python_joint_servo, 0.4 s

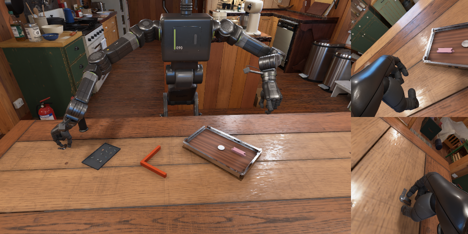R joints 58 50 -72 45 42 -75 104, 488 -616 15, 0 0 -100, -15 -99 0, 12, tips 15 28 125, 15 65 126, 6 43 74, -10 40 66, -21 39 60. L joints 33 61 -33 113 47 -71 37, 475 328 162, 0 0 -100, -100 1 0, 19, tips 17 -23 106, 17 -71 107, 6 -44 74, -10 -40 66, -21 -39 60. Torso joints 318. Base. Camera 1267 -135 658, -84 5 -54, 6 100 0
right.servo_j([1.014, 0.865, -1.253, 0.789, 0.732, -1.317, 1.822])
right.gripper.move(0.012)
right.move_thumb(0.015, 0.028, 0.125)
right.move_index(0.015, 0.065, 0.126)
right.move_middle(0.006, 0.043, 0.074)
right.move_ring(-0.010, 0.040, 0.066)
right.move_little(-0.021, 0.039, 0.060)
left.servo_j([0.580, 1.073, -0.573, 1.973, 0.815, -1.243, 0.651])
left.gripper.move(0.019)
left.move_thumb(0.017, -0.023, 0.106)
left.move_index(0.017, -0.071, 0.107)
left.move_middle(0.006, -0.044, 0.074)
left.move_ring(-0.010, -0.040, 0.066)
left.move_little(-0.021, -0.039, 0.060)
torso.move(0.318)
base.move(0.000, 0.000, 0.000)

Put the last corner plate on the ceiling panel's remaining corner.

right.servo_j([1.014, 0.867, -1.252, 0.793, 0.732, -1.319, 1.823])
right.gripper.move(0.005)
right.move_thumb(0.015, 0.033, 0.125)
right.move_index(0.015, 0.062, 0.126)
right.move_middle(0.006, 0.044, 0.074)
right.move_ring(-0.010, 0.040, 0.065)
left.move_ring(-0.010, -0.041, 0.066)
